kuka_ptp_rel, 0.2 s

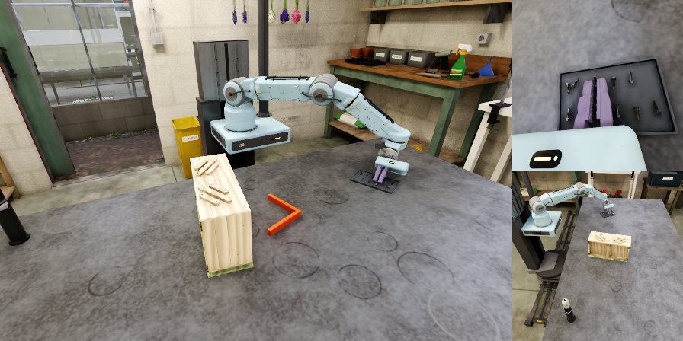R joints -33 78 14 49 -101 100 -82, 674 282 17, 39 -74 -55, -88 -47 0, 5. Torso joints 489. Base. Camera 1268 -449 521, -81 35 -48, 41 91 -2

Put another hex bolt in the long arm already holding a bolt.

PTP_REL {A1 1.80, A2 -3.39, A3 1.60, A4 4.05, A5 0.02, A6 -0.40, A7 0.75}
GRIP(0.3)
SET_torso({t1 0.8})
